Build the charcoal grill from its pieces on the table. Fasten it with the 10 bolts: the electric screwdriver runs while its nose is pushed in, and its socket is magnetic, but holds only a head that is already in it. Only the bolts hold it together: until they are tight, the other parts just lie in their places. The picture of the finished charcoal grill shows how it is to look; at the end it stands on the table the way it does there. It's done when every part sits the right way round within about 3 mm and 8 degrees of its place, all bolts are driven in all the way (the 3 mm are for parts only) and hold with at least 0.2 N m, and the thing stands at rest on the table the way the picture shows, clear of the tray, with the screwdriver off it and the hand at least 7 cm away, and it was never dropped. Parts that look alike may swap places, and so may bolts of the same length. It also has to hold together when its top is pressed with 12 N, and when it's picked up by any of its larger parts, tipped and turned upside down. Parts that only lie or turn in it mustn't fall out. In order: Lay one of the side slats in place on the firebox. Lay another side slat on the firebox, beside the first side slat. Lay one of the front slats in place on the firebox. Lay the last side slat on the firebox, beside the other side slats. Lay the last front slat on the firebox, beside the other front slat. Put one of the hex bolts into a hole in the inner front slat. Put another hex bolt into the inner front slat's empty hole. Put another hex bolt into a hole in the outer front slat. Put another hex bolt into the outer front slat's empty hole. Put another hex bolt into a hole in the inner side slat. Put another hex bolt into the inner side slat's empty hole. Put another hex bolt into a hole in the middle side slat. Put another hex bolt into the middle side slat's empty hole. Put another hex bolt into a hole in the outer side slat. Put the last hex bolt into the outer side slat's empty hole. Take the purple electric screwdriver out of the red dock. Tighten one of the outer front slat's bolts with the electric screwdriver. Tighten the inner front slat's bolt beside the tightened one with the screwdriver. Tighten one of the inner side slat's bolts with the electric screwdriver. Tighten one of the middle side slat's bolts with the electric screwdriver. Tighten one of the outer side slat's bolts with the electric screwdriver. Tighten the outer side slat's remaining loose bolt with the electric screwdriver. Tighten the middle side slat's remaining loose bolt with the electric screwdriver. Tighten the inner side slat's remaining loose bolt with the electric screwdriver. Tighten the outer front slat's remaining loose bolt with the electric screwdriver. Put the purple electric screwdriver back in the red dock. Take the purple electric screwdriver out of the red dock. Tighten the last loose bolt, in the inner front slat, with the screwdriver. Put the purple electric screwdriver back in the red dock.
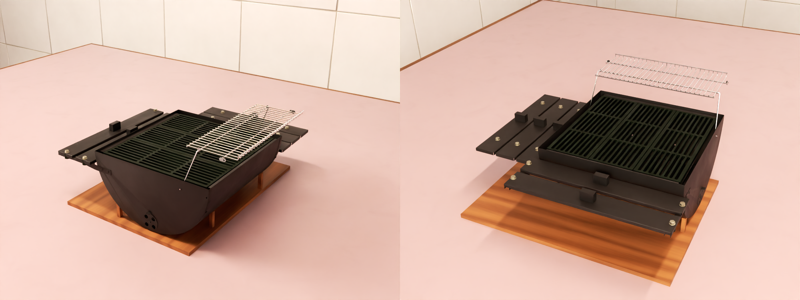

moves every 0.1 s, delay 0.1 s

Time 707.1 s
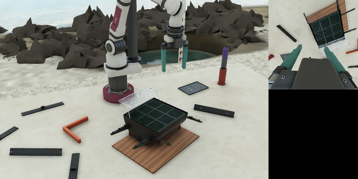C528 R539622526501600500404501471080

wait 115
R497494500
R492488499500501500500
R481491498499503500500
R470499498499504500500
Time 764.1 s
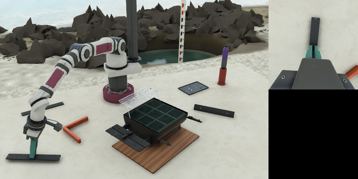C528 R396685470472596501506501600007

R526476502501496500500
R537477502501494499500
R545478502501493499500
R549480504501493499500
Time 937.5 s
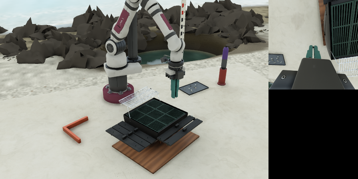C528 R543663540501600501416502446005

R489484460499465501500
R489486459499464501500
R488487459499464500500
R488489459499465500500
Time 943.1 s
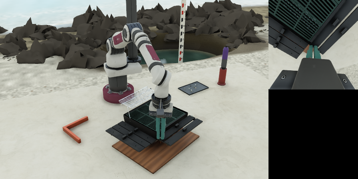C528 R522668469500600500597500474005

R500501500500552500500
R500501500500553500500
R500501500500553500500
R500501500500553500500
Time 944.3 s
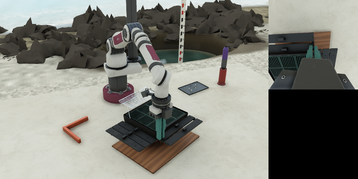C528 R521668470501600500414501448005

R501501500500552500500
R500501500500552499500
R500501500499553499500
R500501499500553500500
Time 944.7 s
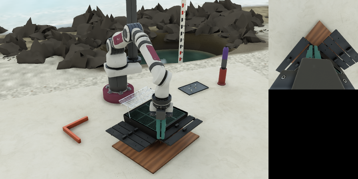C528 R522668470500600500403500525005

R500501499500553500500
R500501499499553500500
R500502500499552500500
R500502500500552500500
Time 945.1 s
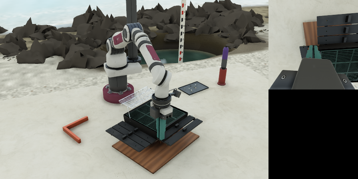C528 R522668470500600499450500587005

R500502499500552500500
R500502499500552500500
R500502500499553500500
R500502500499553500500
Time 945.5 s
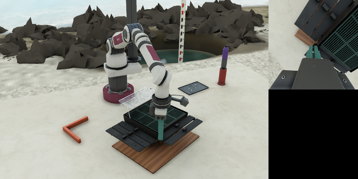C528 R522668470499600500527500596005

R500502500500552500500
R500501500500552500500
R500501500499553500500
R500500500499541500500
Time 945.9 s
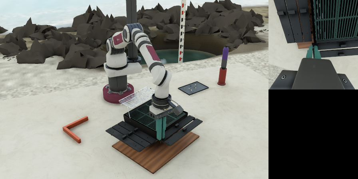C528 R522668470499600500588501548005

R500499500500519500500
R500498500
hold
hold
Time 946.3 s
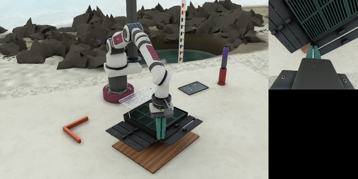C528 R522668470499600500599501513005

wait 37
R500498500500500500514
R500498500500500500505
hold
hold
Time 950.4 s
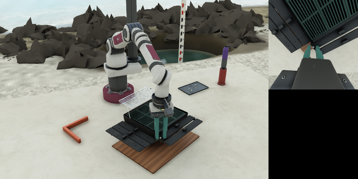C528 R522668469499600500599501513011

R500499500
R501491501500499500500
R502482504500497500500
R505478512501490500500
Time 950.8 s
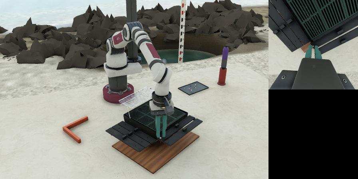C528 R522665470499600500599501514009

R509479521501482500500
R512484529501475500500
R514489535502470501500
R515494538502467501500
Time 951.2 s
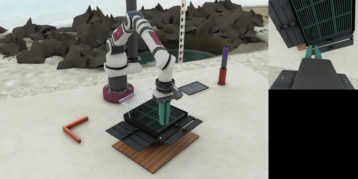C528 R526657480499600500590501543009

R516497539502466501500
R517499540502466501500
R517500540502466501500
R516501539502466502500
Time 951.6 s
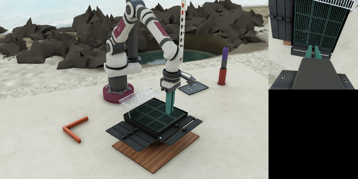C528 R534655497497600500558502582009

R516502539502466502503
R516504539502466501500
R516504539502466501500
R516504539501466502500
